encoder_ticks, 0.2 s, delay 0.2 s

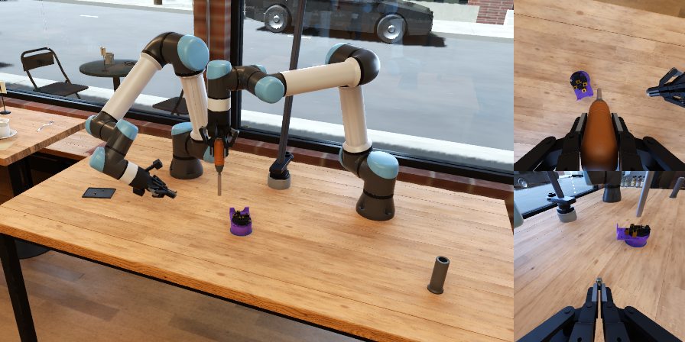R joints -20 15 117 81 63 25, 425 -292 863, -49 66 -56, 83 56 -6, 3. L joints 44 16 78 94 90 54, 406 -101 1061, -1 1 -100, 17 -99 -1, 35. Camera 1699 484 1664, -85 -30 -43, -35 94 4
1822,2215,3375,2965,2760,2330,3,2550,2235,2935,3122,3072,2663,35

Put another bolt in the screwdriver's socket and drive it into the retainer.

1927,2328,3316,2844,2604,2245,0,2547,2228,2945,3135,3066,2660,25
